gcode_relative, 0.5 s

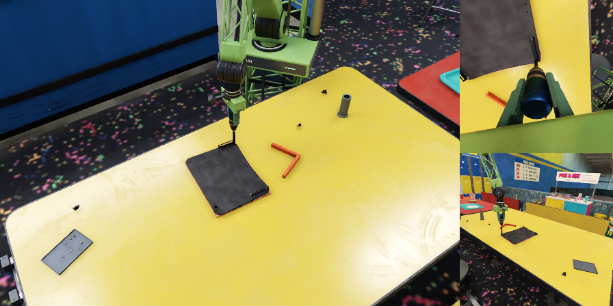R 655 25 911, 0 0 -100, -68 -73 0, 36. Base. Camera 1731 430 1971, -63 -25 -73, -34 94 -3

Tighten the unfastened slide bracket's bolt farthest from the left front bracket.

G91 G1 X0.0 Y0.9 Z-0.5 A0.0 B0.0 C0.0 S25.8
